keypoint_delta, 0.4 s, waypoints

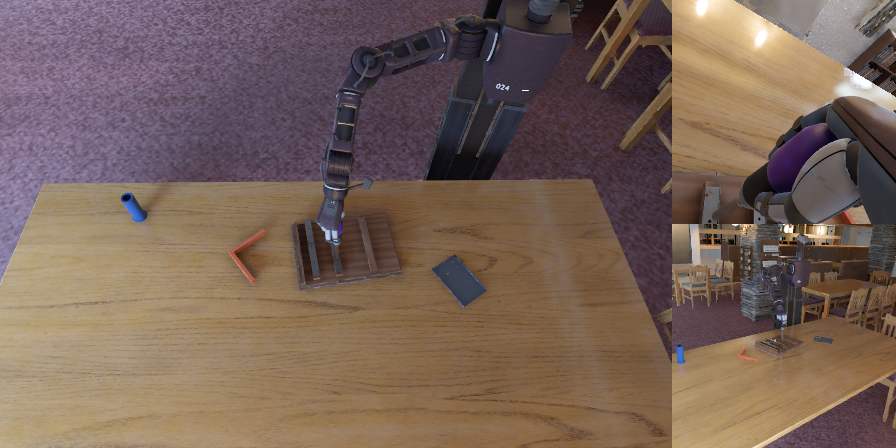R 19 982 576, 10 99 -3, -34 0 -94, 23, tips 12 20 105, 19 55 104, 6 56 104, -9 36 47, -18 35 42. Base. Camera 1180, 1 85 52, 100 -2 0

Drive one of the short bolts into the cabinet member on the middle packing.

R500504500495500487505500513t502515496i499493498m499494498r501499500l500500500 B500500500
